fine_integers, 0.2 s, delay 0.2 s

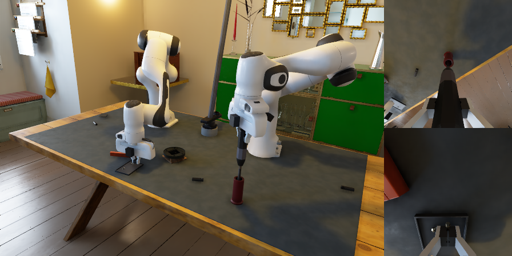R 561 -76 24, 0 0 -100, -12 99 0, 2. L 542 437 269, 1 -1 -100, 61 79 0, 32. Camera 1394 772 633, -79 -51 -35, -55 83 3
56085,-7595,2355,-1941,31351,41,182,54197,43733,26898,10114,29667,-58,3178

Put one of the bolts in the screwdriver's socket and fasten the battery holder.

54607,-7718,8475,375,31417,2191,0,53460,41188,34373,6617,30643,15,41
